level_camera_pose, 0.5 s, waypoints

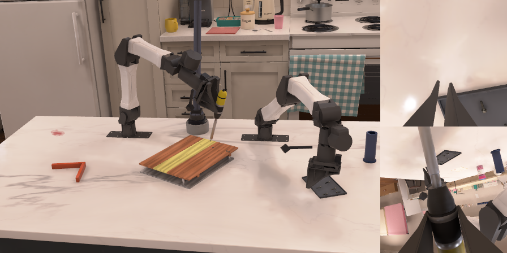R 64 663 1774, 73 47 -51, 58 -2 82, 32. L 342 830 1469, -12 97 -19, 32 22 92, 11. Camera 1634, -2 38 93, 100 6 0
R516666693573547449558498582032 L585708617488597481532522592011

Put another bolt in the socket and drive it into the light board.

R516670698570547447560500580027 L599710621502600493503507600012
